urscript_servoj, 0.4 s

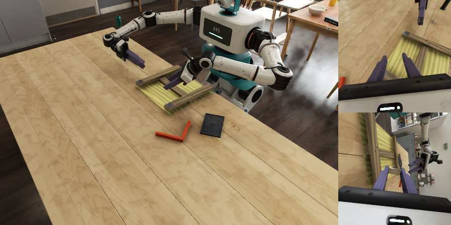R joints 85 43 -97 49 -16 99 5, 505 -201 125, -30 90 -31, 23 38 89, 37. L joints 88 51 -80 107 -80 53 2, 519 63 142, 29 -66 -69, -82 -54 17, 50. Torso joints 220. Base. Camera 1138 889 839, -46 -61 -65, -80 60 -1
servoj([1.4782, 0.7575, -1.6992, 0.8474, -0.2807, 1.7316, 0.0949]) # right
rq_move(182) # right
servoj([1.5277, 0.8863, -1.3998, 1.8681, -1.3981, 0.9188, 0.0263]) # left
rq_move(156) # left
set_torso([0.220])
set_base([0.000, 0.000, 0.0000])

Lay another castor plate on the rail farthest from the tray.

servoj([1.3807, 0.7101, -1.6956, 0.9597, -0.0356, 1.6184, 0.4330]) # right
rq_move(255) # right
servoj([1.6616, 0.7629, -1.4152, 2.1139, -1.8043, 0.9716, 1.1211]) # left
set_torso([0.223])
set_base([0.000, 0.000, 0.0001])
